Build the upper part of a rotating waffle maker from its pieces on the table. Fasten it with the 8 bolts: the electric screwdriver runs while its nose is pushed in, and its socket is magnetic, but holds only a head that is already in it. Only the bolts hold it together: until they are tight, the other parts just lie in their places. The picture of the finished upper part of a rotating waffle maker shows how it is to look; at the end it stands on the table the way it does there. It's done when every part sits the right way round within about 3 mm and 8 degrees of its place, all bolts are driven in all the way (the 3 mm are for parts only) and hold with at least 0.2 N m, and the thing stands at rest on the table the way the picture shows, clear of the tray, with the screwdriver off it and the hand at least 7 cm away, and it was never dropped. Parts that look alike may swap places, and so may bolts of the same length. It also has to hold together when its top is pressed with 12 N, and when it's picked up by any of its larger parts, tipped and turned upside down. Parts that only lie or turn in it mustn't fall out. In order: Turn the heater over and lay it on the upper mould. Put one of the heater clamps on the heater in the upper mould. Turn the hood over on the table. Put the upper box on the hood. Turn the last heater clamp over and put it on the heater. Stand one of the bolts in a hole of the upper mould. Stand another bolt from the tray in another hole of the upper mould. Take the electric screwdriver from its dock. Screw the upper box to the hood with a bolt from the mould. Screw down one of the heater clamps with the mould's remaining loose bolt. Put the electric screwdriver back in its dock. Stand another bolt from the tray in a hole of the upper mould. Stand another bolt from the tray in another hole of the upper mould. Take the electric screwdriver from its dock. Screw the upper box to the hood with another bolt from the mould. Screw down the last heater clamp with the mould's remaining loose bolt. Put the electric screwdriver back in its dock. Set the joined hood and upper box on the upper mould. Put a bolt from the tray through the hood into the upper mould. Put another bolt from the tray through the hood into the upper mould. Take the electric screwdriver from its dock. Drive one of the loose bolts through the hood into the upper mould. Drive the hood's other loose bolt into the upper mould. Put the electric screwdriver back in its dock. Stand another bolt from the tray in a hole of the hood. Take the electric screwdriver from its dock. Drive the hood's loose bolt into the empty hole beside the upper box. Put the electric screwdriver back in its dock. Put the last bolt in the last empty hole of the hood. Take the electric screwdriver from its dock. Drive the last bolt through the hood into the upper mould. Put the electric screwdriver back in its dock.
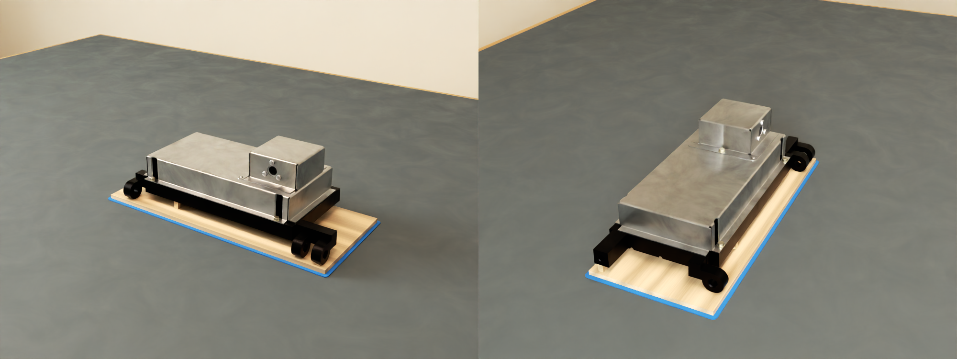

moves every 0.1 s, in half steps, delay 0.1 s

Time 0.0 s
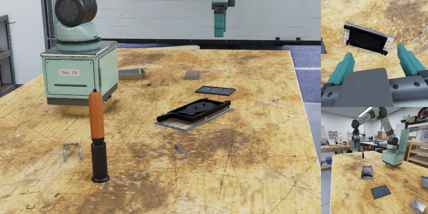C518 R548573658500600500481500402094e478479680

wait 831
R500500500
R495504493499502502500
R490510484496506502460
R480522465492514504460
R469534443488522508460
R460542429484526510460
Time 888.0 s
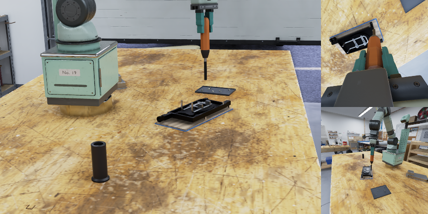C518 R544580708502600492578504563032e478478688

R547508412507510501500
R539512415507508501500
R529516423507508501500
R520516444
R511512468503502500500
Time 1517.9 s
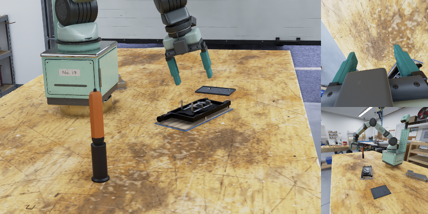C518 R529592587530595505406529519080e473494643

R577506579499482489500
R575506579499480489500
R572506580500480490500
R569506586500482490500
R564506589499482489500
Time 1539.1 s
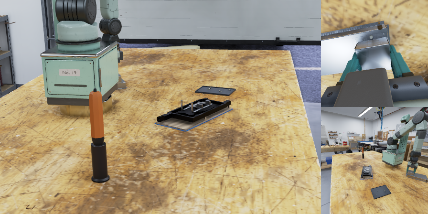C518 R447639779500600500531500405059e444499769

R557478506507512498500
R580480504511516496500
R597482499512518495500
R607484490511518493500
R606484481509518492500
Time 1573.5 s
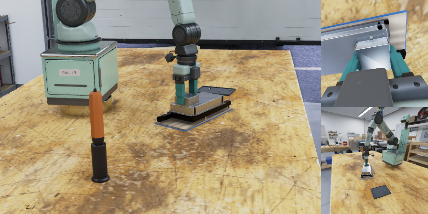C518 R521631663499600499437499423059e497497682

hold
hold
R500500500500500500500
hold
hold
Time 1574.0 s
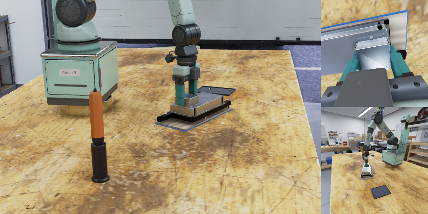C518 R521632663499600500437500423059e497497681

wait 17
R500500500
hold
hold
hold
hold
hold
hold
hold
hold
hold
hold
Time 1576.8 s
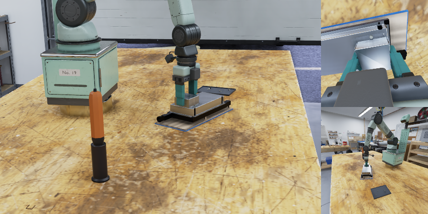C518 R521632663499600500437500422059e497497681

hold
hold
hold
hold
hold
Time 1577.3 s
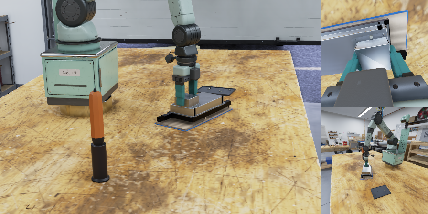C518 R521632663500600500437499422059e497497681

hold
hold
hold
hold
hold
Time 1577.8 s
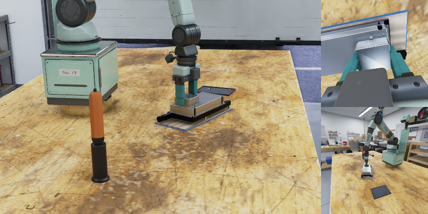C518 R521632663499600499437499422059e498497682

hold
hold
hold
R500500500503500500500
hold
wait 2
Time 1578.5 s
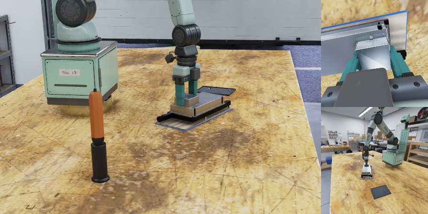C518 R521632663499600499437499423059e498497682

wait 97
R500500500
hold
R501500498
hold
R500500500
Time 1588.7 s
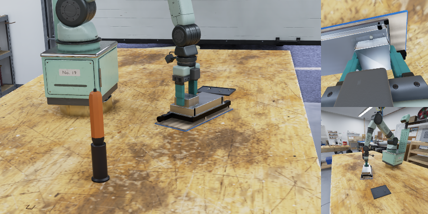C518 R521632663499600499437499423059e498497681

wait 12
R500500500
hold
hold
hold
hold
R500500503
hold
hold
R498500499
hold
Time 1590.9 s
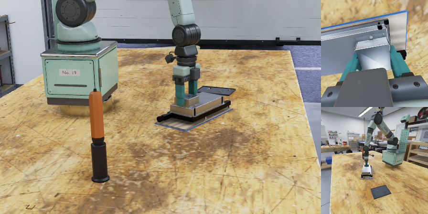C518 R521632663499600499437499423059e497497681

hold
hold
hold
hold
hold
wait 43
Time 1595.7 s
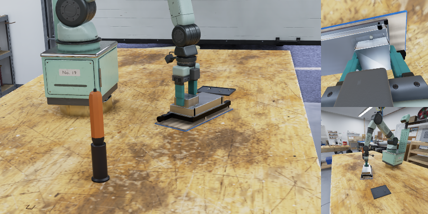C518 R521632663499600500437499423059e497497681

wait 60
R500500503
hold
hold
hold
hold
R500500500
hold
hold
hold
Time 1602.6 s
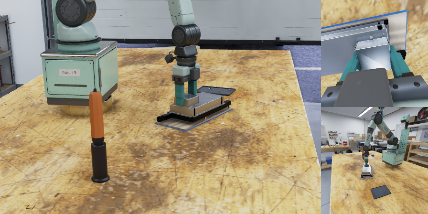C518 R521632663499600500437499423059e497497681

hold
hold
R500500500503500500500
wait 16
R500500500500500500521
hold
hold
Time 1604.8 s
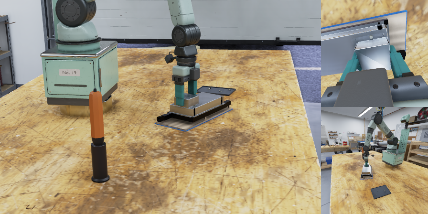C518 R520632663499600499437499423071e497497681

hold
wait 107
R500498500502500501500
hold
hold
R501500498501500498460
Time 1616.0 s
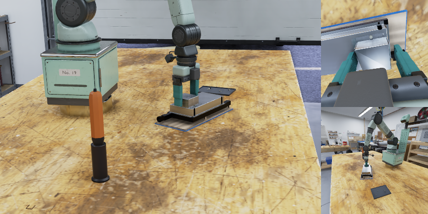C518 R520632663499600500437500423080e497497681

R501500498501500498460
R500500500500500500460
hold
R500500500500500500460
R500500500500500500490
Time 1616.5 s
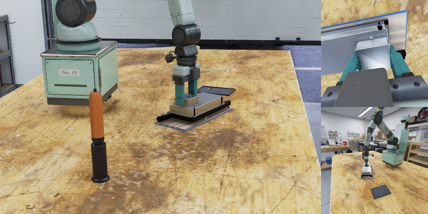C518 R521632663499600501437500423060e497497680

R500500500500500500490
R500500500500500500490
hold
hold
hold
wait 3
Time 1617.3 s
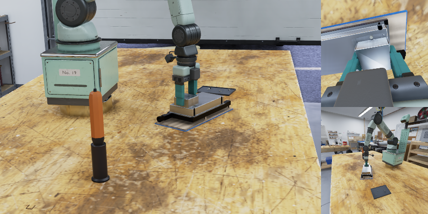C518 R521632663499600500437500422060e497497681

hold
hold
hold
hold
hold
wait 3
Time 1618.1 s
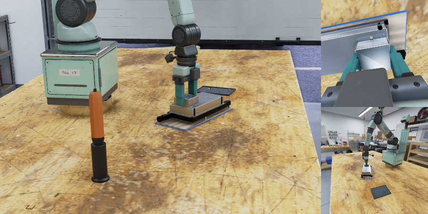C518 R521632663499600500437500423059e497497681

hold
hold
hold
hold
hold
hold
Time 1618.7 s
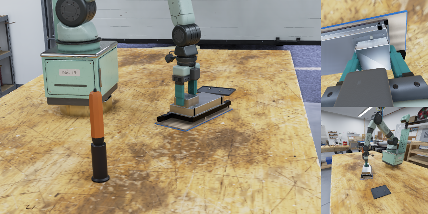C518 R521632663499600500437500423059e497497681

hold
hold
hold
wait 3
R500498500
R500496500
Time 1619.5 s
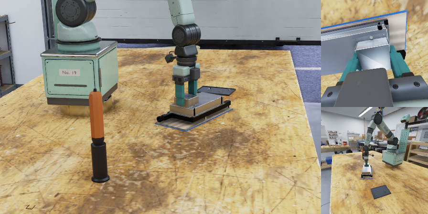C518 R521632663499600500437500422059e497497681

R500494500
hold
hold
R500496500
hold
hold
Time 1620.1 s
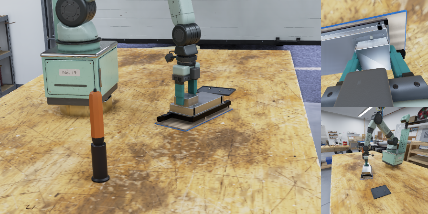C518 R520631663499600500437500422059e497497681

hold
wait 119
R504496501
hold
hold
hold
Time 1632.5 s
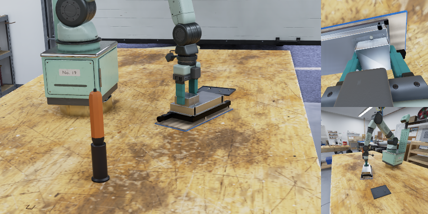C518 R521631663499600500437500422059e497497681

hold
hold
hold
R502498501
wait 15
R500498500
R500500500
hold
R500502500
hold
hold
R502500501
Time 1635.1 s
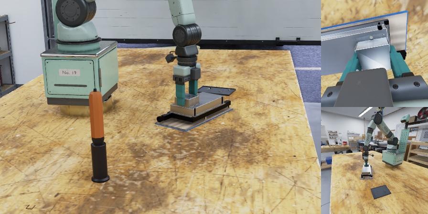C518 R521632663499600500437500423059e497497681

hold
hold
hold
hold
hold
hold
